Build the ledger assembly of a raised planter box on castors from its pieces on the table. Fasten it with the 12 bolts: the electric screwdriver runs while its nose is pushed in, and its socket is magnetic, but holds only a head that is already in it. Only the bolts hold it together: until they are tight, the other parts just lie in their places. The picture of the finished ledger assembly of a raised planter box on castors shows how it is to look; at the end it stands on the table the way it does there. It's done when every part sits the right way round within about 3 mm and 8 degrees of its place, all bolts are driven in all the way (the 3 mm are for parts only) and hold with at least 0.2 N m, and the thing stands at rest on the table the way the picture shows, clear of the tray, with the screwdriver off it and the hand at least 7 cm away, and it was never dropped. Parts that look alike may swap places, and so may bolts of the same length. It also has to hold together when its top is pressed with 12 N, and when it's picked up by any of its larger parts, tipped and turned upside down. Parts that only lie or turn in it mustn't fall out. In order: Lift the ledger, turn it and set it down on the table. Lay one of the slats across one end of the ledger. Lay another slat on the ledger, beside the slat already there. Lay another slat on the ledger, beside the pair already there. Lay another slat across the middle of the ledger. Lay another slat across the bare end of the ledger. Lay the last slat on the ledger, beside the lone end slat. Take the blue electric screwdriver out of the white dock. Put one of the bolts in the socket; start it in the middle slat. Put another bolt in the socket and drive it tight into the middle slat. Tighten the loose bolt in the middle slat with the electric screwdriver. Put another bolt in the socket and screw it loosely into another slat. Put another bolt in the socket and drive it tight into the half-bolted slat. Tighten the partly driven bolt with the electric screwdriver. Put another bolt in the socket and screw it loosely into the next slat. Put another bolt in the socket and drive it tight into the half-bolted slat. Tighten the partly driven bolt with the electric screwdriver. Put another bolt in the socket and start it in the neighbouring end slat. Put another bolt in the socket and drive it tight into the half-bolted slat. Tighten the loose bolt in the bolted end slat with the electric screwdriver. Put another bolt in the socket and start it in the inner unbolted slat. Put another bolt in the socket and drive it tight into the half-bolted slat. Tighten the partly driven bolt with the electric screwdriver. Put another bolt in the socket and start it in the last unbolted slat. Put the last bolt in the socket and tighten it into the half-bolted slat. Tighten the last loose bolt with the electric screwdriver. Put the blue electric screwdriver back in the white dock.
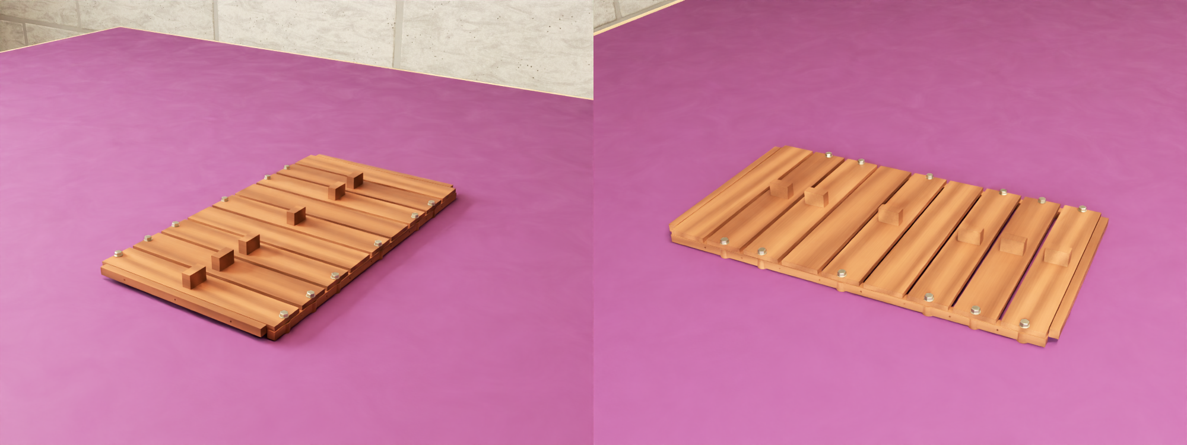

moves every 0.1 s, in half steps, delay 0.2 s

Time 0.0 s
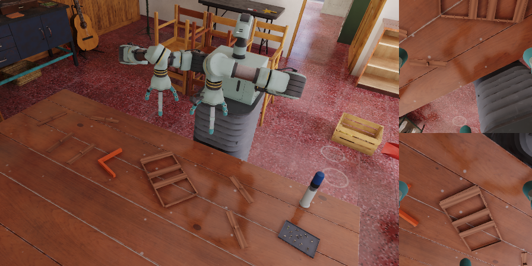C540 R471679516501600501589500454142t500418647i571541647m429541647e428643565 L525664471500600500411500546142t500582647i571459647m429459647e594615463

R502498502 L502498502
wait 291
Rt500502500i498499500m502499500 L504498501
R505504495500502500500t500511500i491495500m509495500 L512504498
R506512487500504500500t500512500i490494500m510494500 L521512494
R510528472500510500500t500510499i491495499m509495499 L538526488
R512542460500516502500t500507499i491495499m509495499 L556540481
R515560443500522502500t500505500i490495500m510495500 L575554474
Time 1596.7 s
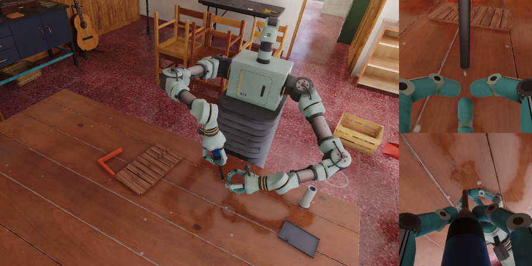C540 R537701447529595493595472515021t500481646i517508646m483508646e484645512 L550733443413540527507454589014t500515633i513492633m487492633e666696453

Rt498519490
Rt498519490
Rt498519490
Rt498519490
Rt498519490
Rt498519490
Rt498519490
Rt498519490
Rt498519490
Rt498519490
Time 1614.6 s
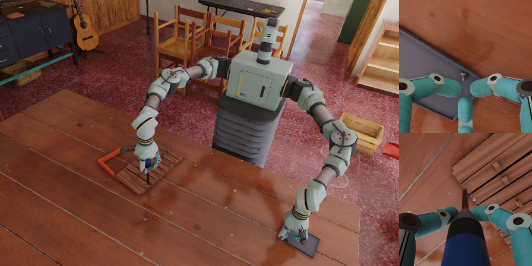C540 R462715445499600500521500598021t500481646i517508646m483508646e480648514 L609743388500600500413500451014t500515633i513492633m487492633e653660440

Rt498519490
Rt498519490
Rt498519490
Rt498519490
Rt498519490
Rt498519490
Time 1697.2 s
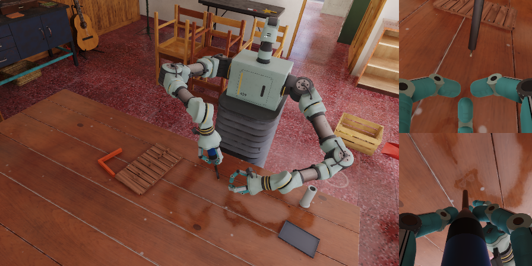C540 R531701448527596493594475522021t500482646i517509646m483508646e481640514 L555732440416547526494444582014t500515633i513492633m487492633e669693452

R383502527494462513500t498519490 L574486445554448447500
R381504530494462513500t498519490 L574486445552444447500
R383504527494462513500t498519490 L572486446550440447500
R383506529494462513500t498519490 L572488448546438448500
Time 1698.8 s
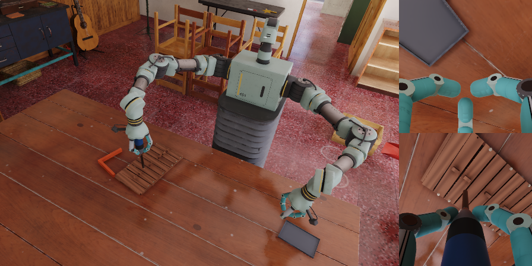C540 R450708465505600498544499590021t500482646i517509646m483508646e465641535 L606728402475596508435489425014t500515633i513492633m487492633e672658445

R428516520501474508500t498519490 L558490460499432470500
R454520514501484506500t498519490 L544492471496450478500
R475520510501490504500t498519490 L529494479497466484500
R491518506t498519490 L517496491497480492500
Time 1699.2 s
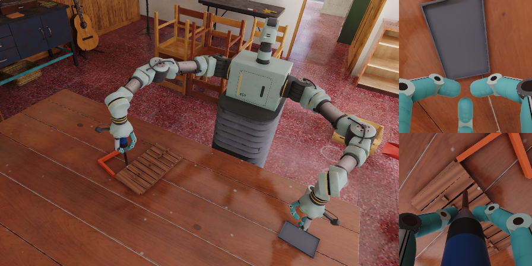C540 R432710468500600499526500597021t500482646i517509646m483508646e466644532 L619726393493600502476500403014t500515633i513492633m487492633e669655444

R501512504t498519490 L508496497
Rt498519490
Rt498519490
Rt498519490
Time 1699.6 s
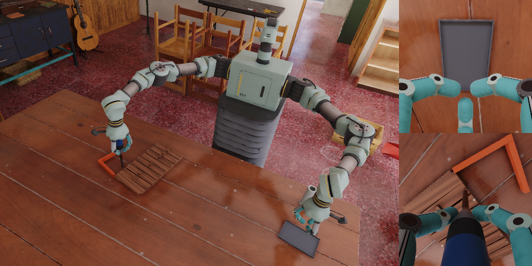C540 R428714469499600500521500598021t500482646i517509646m483508646e467648530 L623726390500600500492500400014t500515633i513492633m487492633e668654444

Rt498519490
Rt498519490
Rt498519490
Rt498519490
Rt498519490
Rt498519490
Rt498519490
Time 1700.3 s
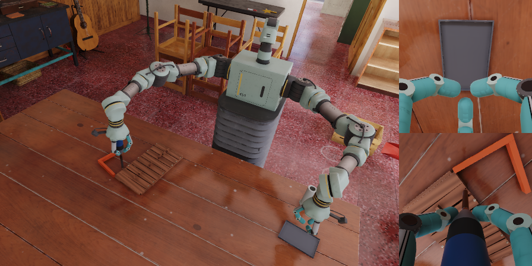C540 R429715469498600500521501598021t500482646i517509646m483508646e467648530 L623726390500600500492500400014t500515633i513492633m487492633e668654444

Rt498519490
Rt498519490
Rt498519490
Rt498519490
Rt498519490
Rt498519490
Rt498519490
Rt498519490
Rt498519490
Rt498519490
Rt498519490
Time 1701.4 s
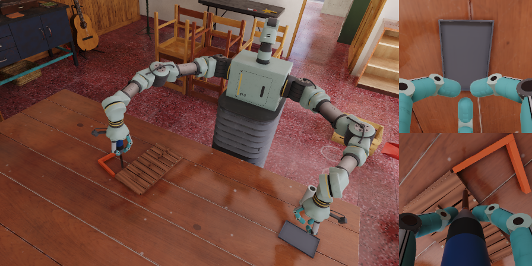C540 R429715469498600500521501598021t500482646i517509646m483508646e467648530 L623726390500600500492500400014t500515633i513492633m487492633e668654444

Rt498519490
Rt498519490
Rt498519490
Rt498519490
Rt498519490
Rt498519490
Rt498519490
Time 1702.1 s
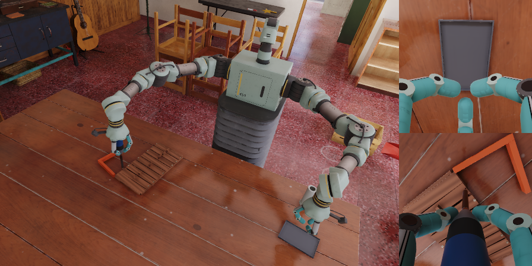C540 R429715469498600500521501598021t500482646i517509646m483508646e467648530 L623726390500600500492500400014t500515633i513492633m487492633e668654444

Rt498519490
Rt498519490
Rt498519490
Rt498519490
Rt498519490
Rt498519490
Rt498519490
Rt498519490
Rt498519490
Rt498519490
Rt498519490
Rt498519490
Rt498519490
Rt498519490
Rt498519490
Rt498519490
Rt498519490
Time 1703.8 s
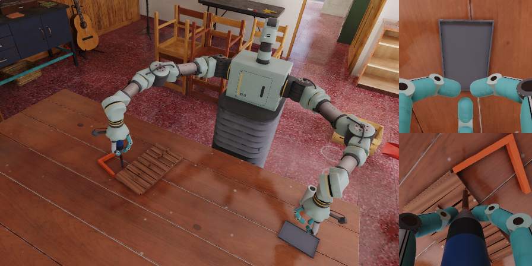C540 R429715469498600500521501598021t500482646i517509646m483508646e467648530 L623726390500600500492500400014t500515633i513492633m487492633e668654444

Rt498519490
Rt498519490
Rt498519490
Rt498519490
Rt498519490
Rt498519490
Rt498519490
Rt498519490
Rt498519490
Rt498519490
Rt498519490
Rt498519490
Rt498519490
Rt498519490m528486480
Rt498519490
Rt498519490
Rt498519490
Rt498519490
Rt498519490
Rt498519490
Rt498519490
Rt498519490
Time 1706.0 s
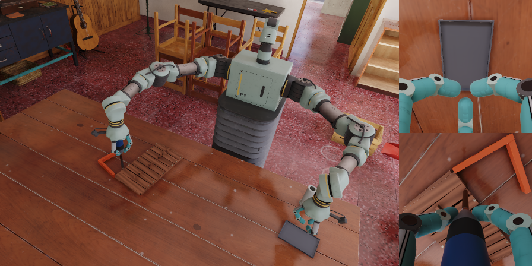C540 R429715469498600500521501598021t500482646i517509646m483508646e467648530 L623726390500600500492500400014t500515633i513492633m487492633e668654444

Rt498519490
Rt498519490
Rt498519490
Rt498519490
Rt498519490
Rt498519490
Rt498519490
Rt498519490
Rt498519490
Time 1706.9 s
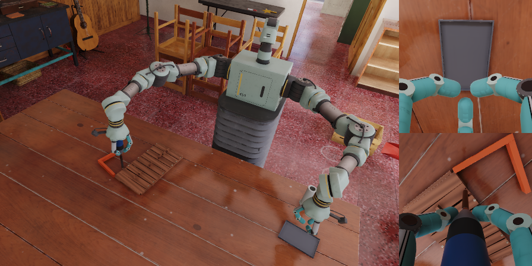C540 R429715469498600500521501598021t500482646i517509646m483508646e467648530 L623726390500600500492500400014t500515633i513492633m487492633e668654444

Rt498519490
Rt498519490
Rt498519490
Rt498519490
Rt498519490
Rt498519490m529486480
Rt498519490
Rt498519490
Rt498519490
Rt498519490
Rt498519490
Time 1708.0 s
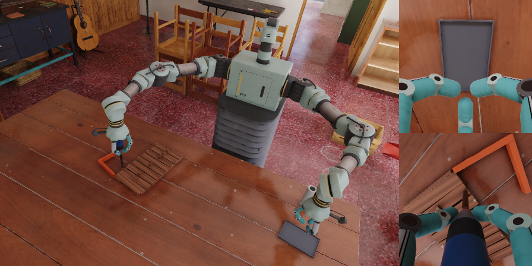C540 R429715469498600500521501598021t500482646i517509646m483508646e467648530 L623726390500600500492500400014t500515633i513492633m487492633e668654444

Rt498519490
Rt498519490
Rt498519490
Rt498519490
R503498506t498519490
R501504504t498519490
R499508504t498519490
R501506504t498519490
Rt498519490
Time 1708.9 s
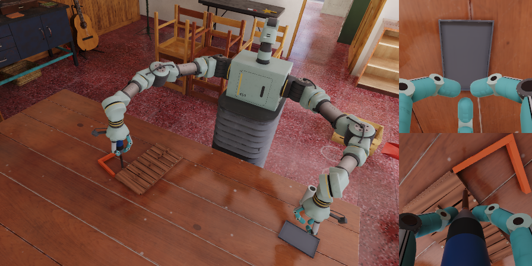C540 R428715469498600500521501598021t500482646i517509646m483508646e467648530 L623726390500600500492500400014t500515633i513492633m487492633e668654444

R505498505t498519490
R503498506t498519490
R503500506t498519490
R503502506t498519490
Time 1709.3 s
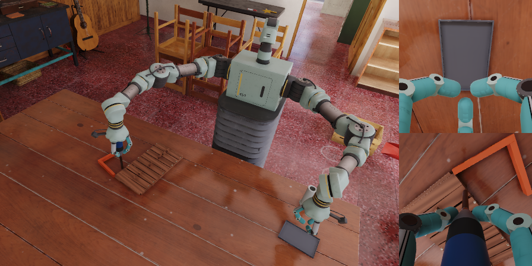C540 R428717469498600500521500598021t500482646i517509646m483508646e467649529 L623726390500600500492500400014t500515633i513492633m487492633e668654444

Rt498519490m528486480
Rt498519490
Rt498519490
Rt498519490m529486480
